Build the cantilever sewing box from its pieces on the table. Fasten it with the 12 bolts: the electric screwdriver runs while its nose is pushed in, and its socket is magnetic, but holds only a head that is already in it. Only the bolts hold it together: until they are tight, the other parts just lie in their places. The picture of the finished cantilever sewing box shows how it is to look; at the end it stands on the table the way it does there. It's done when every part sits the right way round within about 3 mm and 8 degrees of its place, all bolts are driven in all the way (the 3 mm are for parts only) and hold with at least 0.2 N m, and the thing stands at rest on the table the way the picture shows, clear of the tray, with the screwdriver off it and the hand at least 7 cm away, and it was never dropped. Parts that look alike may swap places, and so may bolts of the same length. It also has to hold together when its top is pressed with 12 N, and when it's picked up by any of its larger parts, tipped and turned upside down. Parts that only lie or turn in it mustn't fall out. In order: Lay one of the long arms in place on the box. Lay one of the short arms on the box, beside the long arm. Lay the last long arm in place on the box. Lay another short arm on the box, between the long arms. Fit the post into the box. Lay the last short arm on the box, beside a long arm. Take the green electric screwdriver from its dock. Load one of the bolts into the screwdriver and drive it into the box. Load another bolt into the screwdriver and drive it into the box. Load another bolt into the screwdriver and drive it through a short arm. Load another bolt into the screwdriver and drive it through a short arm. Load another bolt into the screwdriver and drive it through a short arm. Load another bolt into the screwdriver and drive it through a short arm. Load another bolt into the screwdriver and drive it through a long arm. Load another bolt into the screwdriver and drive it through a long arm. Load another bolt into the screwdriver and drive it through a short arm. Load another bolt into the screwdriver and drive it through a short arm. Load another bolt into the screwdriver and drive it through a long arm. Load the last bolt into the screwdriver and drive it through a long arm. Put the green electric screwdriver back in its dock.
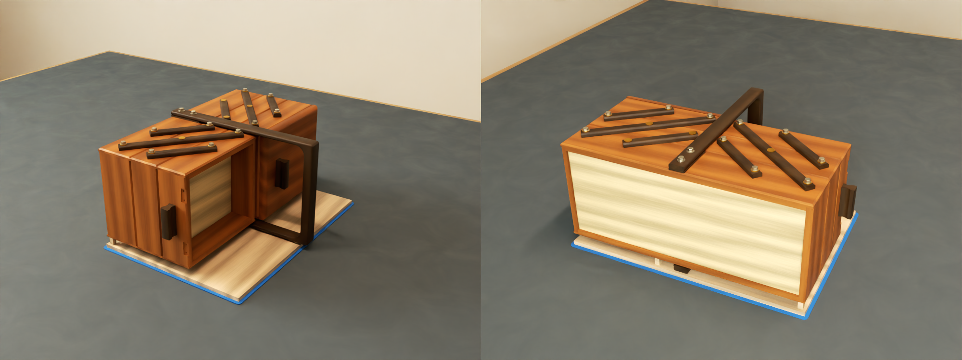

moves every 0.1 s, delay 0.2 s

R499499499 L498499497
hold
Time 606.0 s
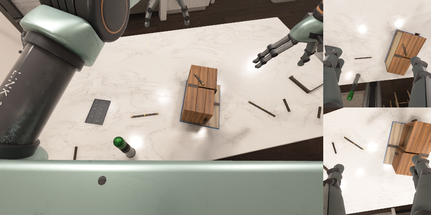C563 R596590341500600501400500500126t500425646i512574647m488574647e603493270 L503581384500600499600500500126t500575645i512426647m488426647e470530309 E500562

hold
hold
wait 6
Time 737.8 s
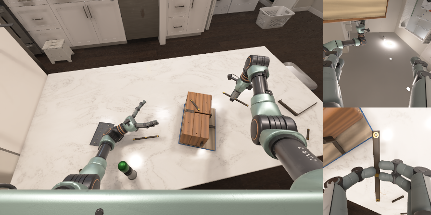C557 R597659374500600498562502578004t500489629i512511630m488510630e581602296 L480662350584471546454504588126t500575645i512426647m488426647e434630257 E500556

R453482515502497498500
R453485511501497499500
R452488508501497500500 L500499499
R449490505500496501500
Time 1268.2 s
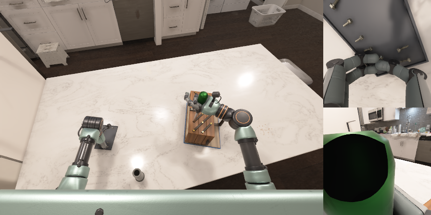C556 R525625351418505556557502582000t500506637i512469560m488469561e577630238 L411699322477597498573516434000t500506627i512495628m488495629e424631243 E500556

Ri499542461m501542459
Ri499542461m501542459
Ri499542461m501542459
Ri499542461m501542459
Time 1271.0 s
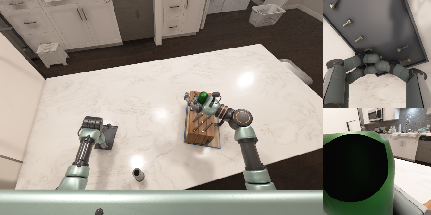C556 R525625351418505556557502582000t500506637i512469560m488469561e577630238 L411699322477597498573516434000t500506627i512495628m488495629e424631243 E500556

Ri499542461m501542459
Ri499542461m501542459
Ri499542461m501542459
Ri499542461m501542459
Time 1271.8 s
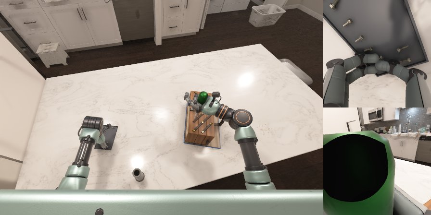C556 R525625351418505556557502582000t500506637i512469560m488469561e577630238 L411699322477597498573516434000t500506627i512495628m488495629e424631243 E500556

Ri499542461m501542459
Ri499542461m501542459
Ri499542461m501542459
Ri499542461m501542459
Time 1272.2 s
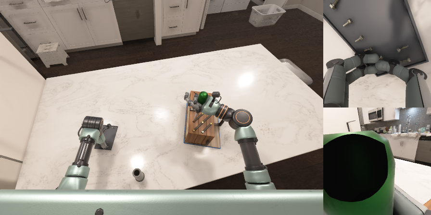C556 R525625351418505556557502582000t500506637i512469560m488469561e577630238 L411699322477597498573516434000t500506627i512495628m488495629e424631243 E500556

Ri499542461m501542459
Ri499542461m501542459
Ri499542461m501542459
Ri499542461m501542459
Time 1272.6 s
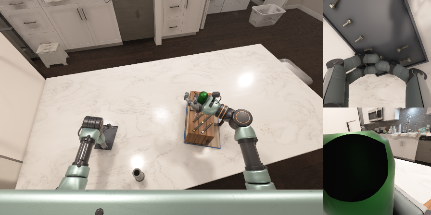C556 R525625351418505556557502582000t500506637i512469560m488469561e577630238 L411699322477597498573516434000t500506627i512495628m488495629e424631243 E500556

Ri499542461m501542459
Ri499542461m501542459
Ri499542461m501542459
Ri499542461m501542459
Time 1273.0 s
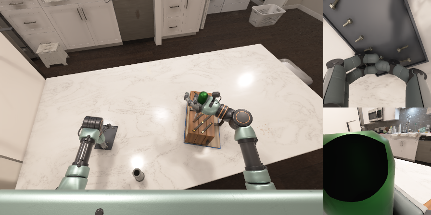C556 R525625351418505556557502582000t500506637i512469560m488469561e577630238 L411699322477597498573516434000t500506627i512495628m488495629e424631243 E500556

Ri499542461m501542459
Ri499542461m501542459
Ri499542461m501542459
Ri499542461m501542459
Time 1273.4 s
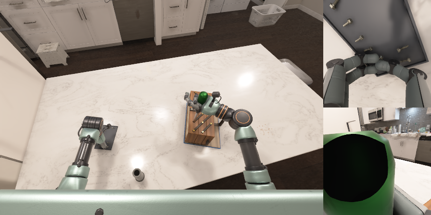C556 R525625351418505556557502582000t500506637i512469560m488469561e577630238 L411699322477597498573516434000t500506627i512495628m488495629e424631243 E500556

Ri499542461m501542459
Ri499542461m501542459
Ri499542461m501542459
Ri499542461m501542459
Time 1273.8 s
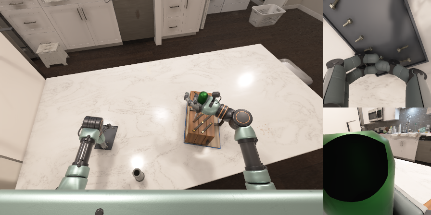C556 R525625351418505556557502582000t500506637i512469560m488469561e577630238 L411699322477597498573516434000t500506627i512495628m488495629e424631243 E500556

Ri499542461m501542459
Ri499542461m501542459
Ri499542461m501542459
Ri499542461m501542459
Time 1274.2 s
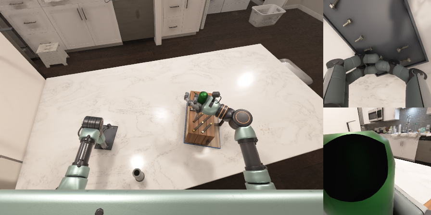C556 R525625351418505556557502582000t500506637i512469560m488469561e577630238 L411699322477597498573516434000t500506627i512495628m488495629e424631243 E500556

Ri499542461m501542459
Ri499542461m501542459
Ri499542461m501542459
Ri499542461m501542459
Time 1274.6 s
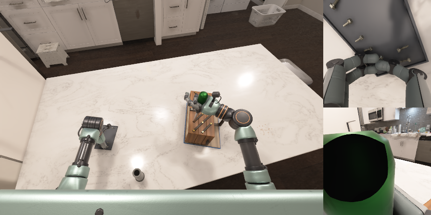C556 R525625351418505556557502582000t500506637i512469560m488469561e577630238 L411699322477597498573516434000t500506627i512495628m488495629e424631243 E500556

Ri499542461m501542459
Ri499542461m501542459
Ri499542461m501542459
Ri499542461m501542459
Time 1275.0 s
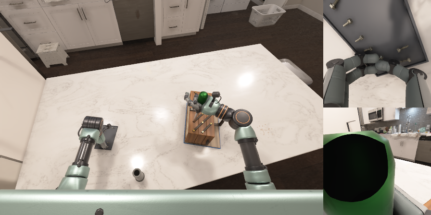C556 R525625351418505556557502582000t500506637i512469560m488469561e577630238 L411699322477597498573516434000t500506627i512495628m488495629e424631243 E500556

Ri499542461m501542459
Ri499542461m501542459
Ri499542461m501542459
Ri499542461m501542459
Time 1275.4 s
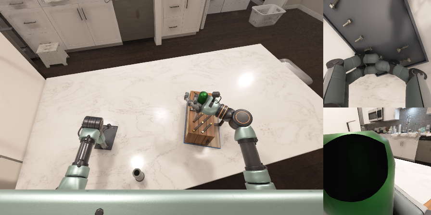C556 R525625351418505556557502582000t500506637i512469560m488469561e577630238 L411699322477597498573516434000t500506627i512495628m488495629e424631243 E500556

Ri499542461m501542459
Ri499542461m501542459
Ri499542461m501542459
Ri499542461m501542459
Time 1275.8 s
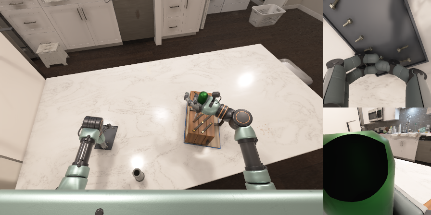C556 R525625351418505556557502582000t500506637i512469560m488469561e577630238 L411699322477597498573516434000t500506627i512495628m488495629e424631243 E500556

Ri499542461m501542459
Ri499542461m501542459
Ri499542461m501542459
Ri499542461m501542459
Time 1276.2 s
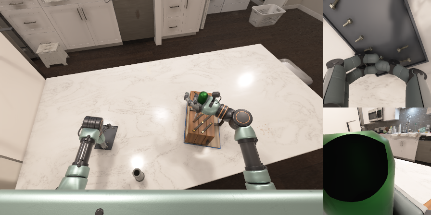C556 R525625351418505556557502582000t500506637i512469560m488469561e577630238 L411699322477597498573516434000t500506627i512495628m488495629e424631243 E500556

Ri499542461m501542459
Ri499542461m501542459
Ri499542461m501542459
Ri499542461m501542459
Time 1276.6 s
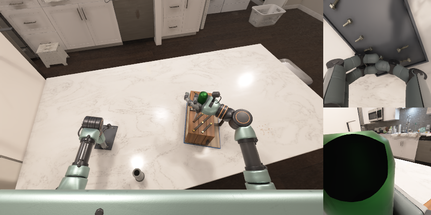C556 R525625351418505556557502582000t500506637i512469560m488469561e577630238 L411699322477597498573516434000t500506627i512495628m488495629e424631243 E500556

Ri499542461m501542459
Ri499542461m501542459
Ri499542461m501542459
Ri499542461m501542459
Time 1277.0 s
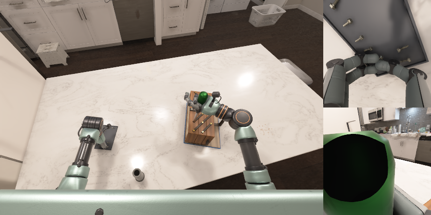C556 R525625351418505556557502582000t500506637i512469560m488469561e577630238 L411699322477597498573516434000t500506627i512495628m488495629e424631243 E500556

Ri499542461m501542459
Ri499542461m501542459
Ri499542461m501542459
Ri499542461m501542459
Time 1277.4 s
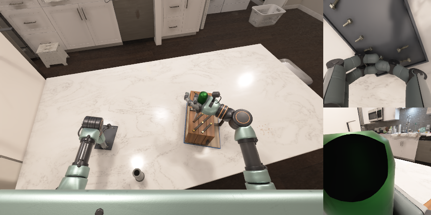C556 R525625351418505556557502582000t500506637i512469560m488469561e577630238 L411699322477597498573516434000t500506627i512495628m488495629e424631243 E500556

Ri499542461m501542459
Ri499542461m501542459
Ri499542461m501542459
Ri499542461m501542459
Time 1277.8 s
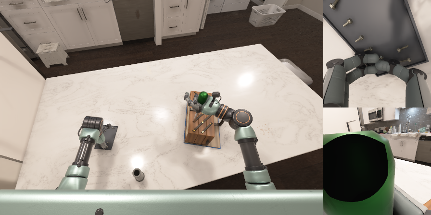C556 R525625351418505556557502582000t500506637i512469560m488469561e577630238 L411699322477597498573516434000t500506627i512495628m488495629e424631243 E500556

Ri499542461m501542459
Ri499542461m501542459
Ri499542461m501542459
Ri499542461m501542459
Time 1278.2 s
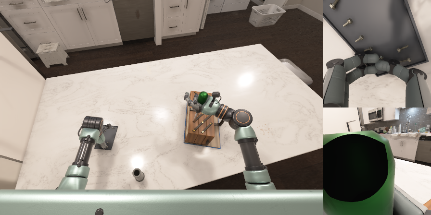C556 R525625351418505556557502582000t500506637i512469560m488469561e577630238 L411699322477597498573516434000t500506627i512495628m488495629e424631243 E500556

Ri499542461m501542459
Ri499542461m501542459
R501504499i499542461m501542459
R501501499i499542461m501542459 L500500499
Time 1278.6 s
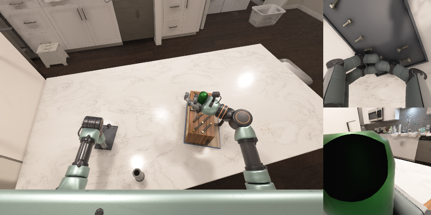C556 R525625351418505556557502582000t500506637i512469560m488469561e577630238 L411699322477597498573516434000t500506627i512495628m488495629e424631243 E500556

R500497499i499542461m501542459 L500499500
R500495498i499542461m501542459 L500497500
R501493498i499542461m501542459 L500495499
R501490498i499542461m501542459 L500492499t500499500m500501500
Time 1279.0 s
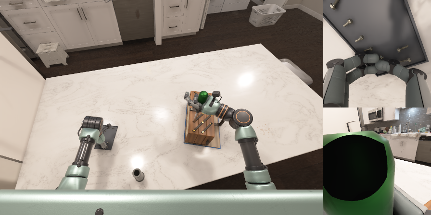C556 R525624351418505556557502582000t500506637i512469560m488469561e577630238 L411698321477597497573516434000t500506628i512495629m488495629e424631243 E500556

R500486498i499542461m501542459 L500490499i500501500
R500485498i499542461m501542459 L500488498
R499483500501499500500i499542461m501542459 L503487500500500499500
R495479504501496501500i499542461m501542459 L513488505499500495500
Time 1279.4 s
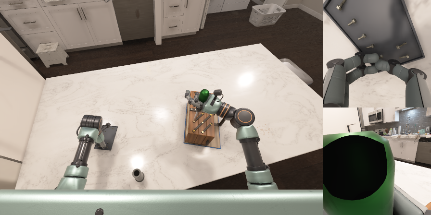C556 R525620350418503557557502582000t500506637i512469560m488469561e578630238 L411695321477597498573516434000t500506628i512495629m488495629e423631242 E500556

R491475509502494502500i499542461m501542459 L523488510499501490500i500501500
R488470512503492503500i499542461m501542459 L531487512499501486500
R485466513503490504500i499542461m501542459 L536486514498501483500
R484463514503489504500i499542461m501542459 L539486516498502481500
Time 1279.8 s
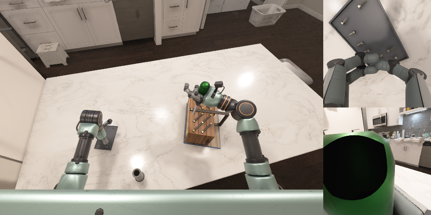C556 R522611353414499551551501586000t500506637i512469560m488469561e577630244 L418690324487599497574508433000t500506628i512495629m488495630e424631244 E500556

R485462513503489504500i499542461m501542459 L541485517499502481500
R487466511503490503500i499542461m501542459 L543482517499502480500
R488471508503492503500i499542461m501542459 L544481517498502480500
R491476506502494502500i499542461m501542459 L542482516498502481500
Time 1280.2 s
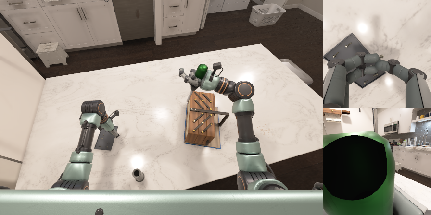C557 R515595359407490536537500593000t500506637i512469560m488469561e572628260 L437683331514599495571486431000t500506628i512495630m488495630e426630252 E500556

R493480505501495501500i499542461m501542459 L543483516499502480500
R497489502i499542461m501542459 L543485516499502480500
Ri499542461m501542459 L544485516498502480500
Ri499542461m501542459 L543483513498502481500
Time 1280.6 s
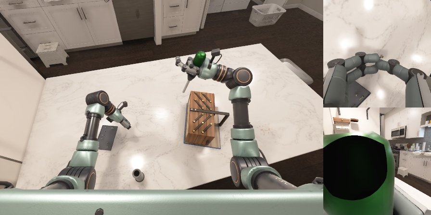C557 R511587362405486528529498596000t500506637i512469560m488469561e568625270 L453676338538592491563467430000t500506628i512495629m488495630e430628262 E500556

Ri499542461m501542459 L542481512499501481500
Ri499542461m501542459 L540482513499501480500
Ri499542461m501542459 L539483514499501480500
Ri499542461m501542459 L540483514499501481500
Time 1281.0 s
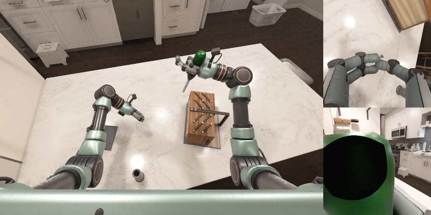C557 R511586362405486528528498596000t500506637i512469560m488469561e567625271 L475667345565575487547447429000t500506628i512495629m488495630e435625270 E500556

Ri499542461m501542459 L540484511499500482500
Ri499542461m501542459 L543482511499500481500
Ri499542461m501542459 L543481512499500482500
Ri499542461m501542459 L542480513499499483500
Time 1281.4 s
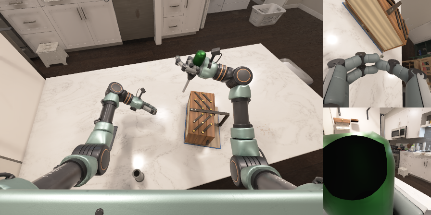C557 R511587362405486528529499596000t500506637i512469560m488469561e567625271 L493659351584552485528434430000t500506628i512495629m488495630e440621278 E500556

Ri499542461m501542459 L541481513499498484500t500498500i500501500m500502500
Ri499542461m501542459 L536482511500498486500
Ri499542461m501542459 L530484507500498488500
Ri499542461m501542459 L525486505500498490500i500502499
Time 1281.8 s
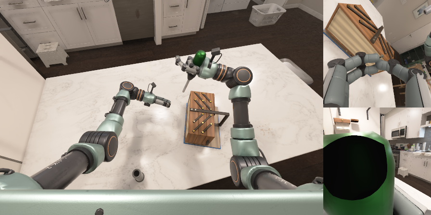C557 R511586362405486528529498596000t500506637i512469560m488469561e567625271 L509651357594532485513428431000t500505628i512495630m488495630e447614287 E500556

Ri499542461m501542459 L518489503500499494500t500498499m500502499
Ri499542461m501542459 L509493500500499497500t500497498i500503499m500503498
Ri499542461m501542459
Ri499542461m501542459 Li500503498m500504498
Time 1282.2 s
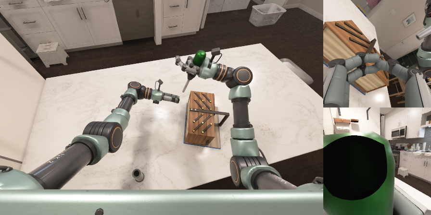C557 R511586362405486528529498596000t500506637i512469560m488469561e567625270 L520645360597518487504427432000t500505629i512496630m488496630e451608293 E500556

Ri499542461m501542459 Lt500497498
Ri499542461m501542459
Ri499542461m501542459 Li500503499
Ri499542461m501542459 Lm500502499
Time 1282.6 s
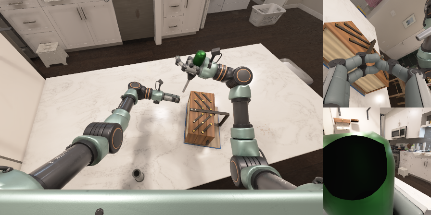C557 R511586362405486528528498596000t500506637i512469560m488469561e567625271 L521645360598517487504427432000t500505629i512496630m488497630e451609292 E500556

Ri499542461m501542459
Ri499542461m501542459
Ri499542461m501542459
Ri499542461m501542459
Ri499542461m501542459
Ri499542461m501542459
Ri499542461m501542459
Ri499542461m501542459
Ri499542461m501542459
Ri499542461m501542459
Ri499542461m501542459
Ri499542461m501542459
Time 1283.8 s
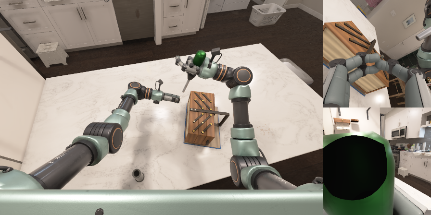C557 R511586362405486528528498596000t500506637i512469560m488469561e567625271 L521645360598517487504427432000t500505629i512496630m488497630e451609292 E500556

Ri499542461m501542459
Ri499542461m501542459
Ri499542461m501542459
Ri499542461m501542459
Ri499542461m501542459
Ri499542461m501542459
Ri499542461m501542459
Ri499542461m501542459
Ri499542461m501542459
Ri499542461m501542459
Ri499542461m501542459
Ri499542461m501542459
Ri499542461m501542459
Ri499542461m501542459
Ri499542461m501542459
Ri499542461m501542459
Ri499542461m501542459
Ri499542461m501542459
R498501498501498499500i499542461m501542459 L500498498
R497506496502494499500i499542461m501542459 L499497498
R496510494502490498500i499542461m501542459 L499496498
R496510492503487497500i499542461m501542459
R495509490504485497500i499542461m501542459 L499497497
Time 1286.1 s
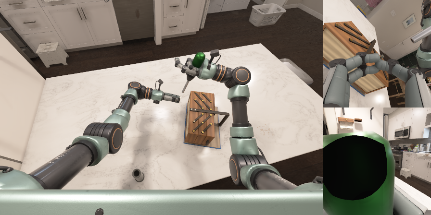C557 R510589361403486522523497597000t500506637i512469560m488469561e567624272 L521645360598517487504427432000t500505629i512496630m488497630e451609292 E500556

R496507490504484497500i499542461m501542459 L499497497
R497506490504484497500i499542461m501542459 L499496497
R497506490503485497500i499542461m501542459 L500496498
R498506491503488497500i499542461m501542459 L500497498
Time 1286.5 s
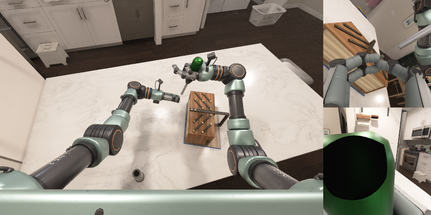C557 R509593357401488499500490600000t500506637i512469560m488469561e565621278 L521644360598517487504427432000t500505629i512496630m488497630e451610291 E500556

R499504493502491498500i499542461m501542459 L500496497
R499502495501495498500i499542461m501542459
R499501497501497498500i499542461m501542459
Ri499542461m501542459
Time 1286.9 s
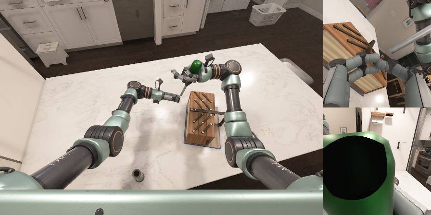C557 R508596353402490483484487598000t500506637i512469560m488469561e564617284 L521643359598517487504427432000t500505629i512496630m488497630e452610290 E500556

Ri499542461m501542459
R500499499i499542461m501542459
Ri499542461m501542459
R499499498501500499500i499542461m501542459
R499498498i499542461m501542459
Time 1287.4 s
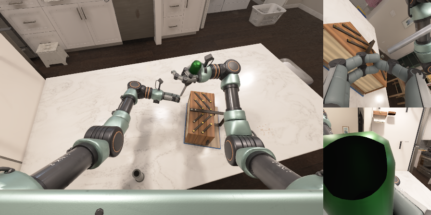C557 R508597353402491481482487598000t500506637i512469560m488469561e563617285 L521643359598517487504427432000t500505629i512496630m488497630e452611290 E500556

Ri499542461m501542459
Ri499542461m501542459
Ri499542461m501542459
Ri499542461m501542459
Ri499542461m501542459
Ri499542461m501542459
Ri499542461m501542459
Ri499542461m501542459
Ri499542461m501542459
Ri499542461m501542459
Ri499542461m501542459
Ri499542461m501542459
Ri499542461m501542459
Ri499542461m501542459
Ri499542461m501542459
Ri499542461m501542459
Ri499542461m501542459
Ri499542461m501542459
Ri499542461m501542459
Ri499542461m501542459
Ri499542461m501542459
Ri499542461m501542459
Ri499542461m501542459
Ri499542461m501542459
Ri499542461m501542459
Ri499542461m501542459
Ri499542461m501542459
Ri499542461m501542459
Ri499542461m501542459
Ri499542461m501542459
Ri499542461m501542459 L499497498t500498499i500502499
Ri499542461m501542459 L499495499
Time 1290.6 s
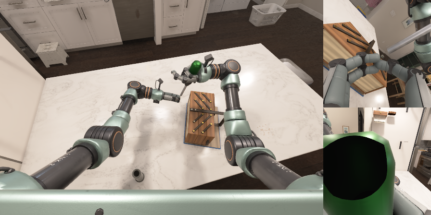C557 R508597353402491481482486597000t500506637i512469560m488469561e563617285 L521643359598517487504427432000t500505629i512496630m488497630e452611290 E500556

Ri499542461m501542459 L499494499
Ri499542461m501542459 L499493499m500501499
Ri499542461m501542459 L499494499i500501499
Ri499542461m501542459
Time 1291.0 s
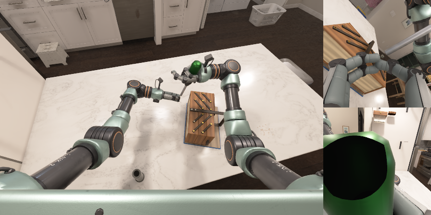C557 R508597353402491481482486597000t500506637i512469560m488469561e563617285 L521642360598517487504427432000t500505629i512496630m488497630e452611290 E500556

Ri499542461m501542459 L500496498
Ri499542461m501542459 L500496498
Ri499542461m501542459 L500497498
Ri499542461m501542459 L500497498
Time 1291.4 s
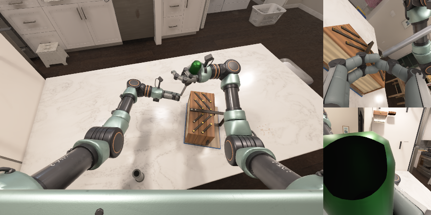C557 R508597353402491481482486597000t500506637i512469560m488469561e563617285 L521640360598517487504427432000t500504629i512496630m488496630e452611290 E500556

Ri499542461m501542459
Ri499542461m501542459 L499498499
Ri499542461m501542459
Ri499542461m501542459 L499498497
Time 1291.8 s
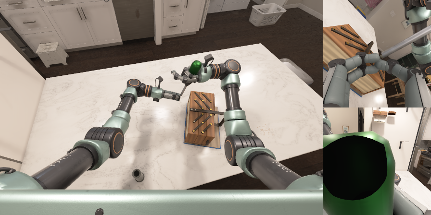C557 R508597353402491481482486597000t500506637i512469560m488469561e563617285 L521640360598517487504427432000t500504629i512496630m488496630e452611289 E500556

Ri499542461m501542459
Ri499542461m501542459 L500498498
Ri499542461m501542459
Ri499542461m501542459 L499498499
